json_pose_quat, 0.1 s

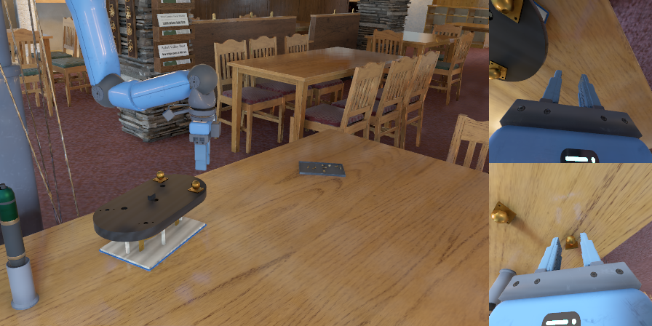R 460 -414 42, -13 13 -98, -72 -69 0, 38. L 444 340 118, 1 -1 -100, -64 77 -1, 34. Base. Camera 1306 -345 573, -66 65 -38, 69 72 3
{"right": {"position": [0.460, -0.414, 0.042], "rotation": [0.035, -0.916, 0.392, 0.083], "gripper": 0.038}, "left": {"position": [0.444, 0.340, 0.118], "rotation": [0.002, -0.341, 0.940, -0.005], "gripper": 0.034}, "base": [0.000, 0.000, 0.000]}

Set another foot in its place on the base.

{"right": {"position": [0.456, -0.410, 0.023], "rotation": [0.035, -0.914, 0.395, 0.083], "gripper": 0.032}}
